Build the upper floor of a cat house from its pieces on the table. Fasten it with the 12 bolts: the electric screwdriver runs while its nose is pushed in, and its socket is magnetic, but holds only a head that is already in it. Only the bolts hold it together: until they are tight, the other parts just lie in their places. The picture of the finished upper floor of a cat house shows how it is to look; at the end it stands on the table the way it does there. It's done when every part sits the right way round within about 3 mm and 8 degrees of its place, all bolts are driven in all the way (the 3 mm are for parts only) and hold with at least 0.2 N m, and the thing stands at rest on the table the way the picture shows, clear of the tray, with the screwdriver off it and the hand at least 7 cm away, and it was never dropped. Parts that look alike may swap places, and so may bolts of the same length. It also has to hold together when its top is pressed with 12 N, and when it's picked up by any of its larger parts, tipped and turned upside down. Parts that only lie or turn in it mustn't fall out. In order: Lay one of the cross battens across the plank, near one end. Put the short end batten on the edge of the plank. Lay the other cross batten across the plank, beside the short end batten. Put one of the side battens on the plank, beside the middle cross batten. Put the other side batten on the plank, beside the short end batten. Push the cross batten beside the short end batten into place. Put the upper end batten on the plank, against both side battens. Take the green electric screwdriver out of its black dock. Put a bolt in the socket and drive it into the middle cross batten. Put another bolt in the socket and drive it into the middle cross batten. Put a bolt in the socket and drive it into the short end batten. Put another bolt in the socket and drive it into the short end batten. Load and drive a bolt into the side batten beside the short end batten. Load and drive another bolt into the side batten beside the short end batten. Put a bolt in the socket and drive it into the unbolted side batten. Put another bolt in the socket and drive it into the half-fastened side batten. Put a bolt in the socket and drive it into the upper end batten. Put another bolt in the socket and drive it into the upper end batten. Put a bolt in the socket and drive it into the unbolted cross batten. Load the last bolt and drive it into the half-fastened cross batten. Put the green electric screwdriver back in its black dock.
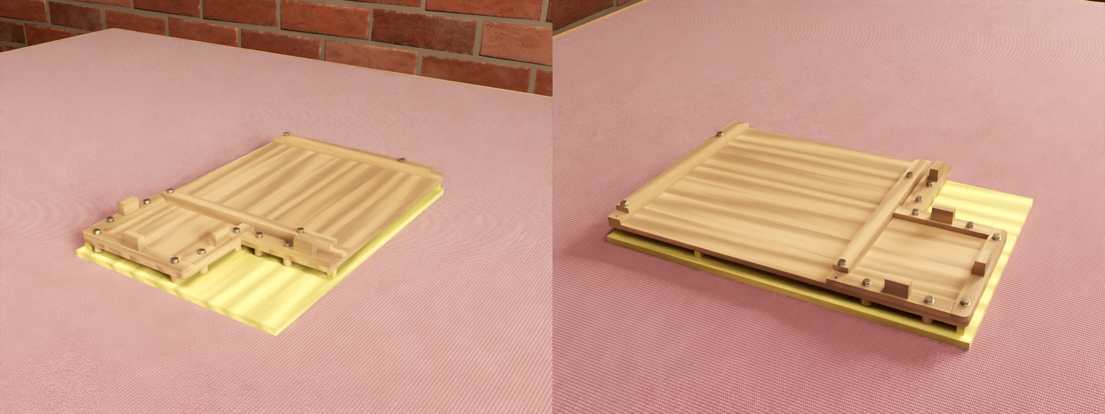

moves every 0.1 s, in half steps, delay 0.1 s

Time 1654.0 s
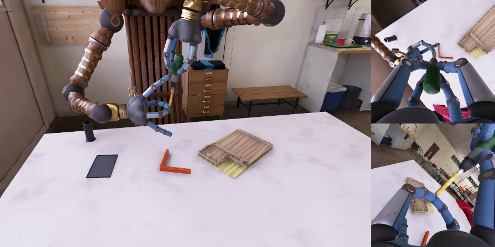C528 R484599470598499519519500402000t500493663i633500667m500508663r367500668e349610536 L492556471477597495574521564030t500525678i525500678m501476678r477500678e595508529

L500496504519410504500t504472482
R500496502 L500496504519410506500t504472482i457503469e499468508
R498494502 L500496504519410506500t504472482
L500496504517420504500t504472482e496470504
R500496502 L499498506513440505500t504472482
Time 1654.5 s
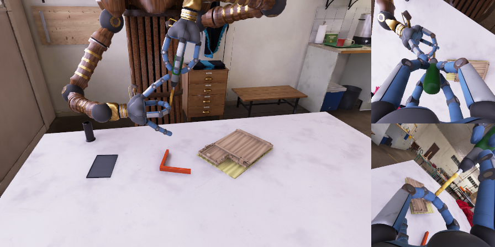C528 R484598470598499519519500402000t500493663i633500667m500508663r367500668e348610536 L492556471478597493505508600030t500525678i526500678m501476678r477500678e595498531

R500496502 L498498504502484502500t504472481
Rm501498498 L500498502492542499500t504472482
L500498500484578498500t504472482e501534490
Rm501498499 L498498502482588498500t504472482
L498498504482588498500t504472481e499536490
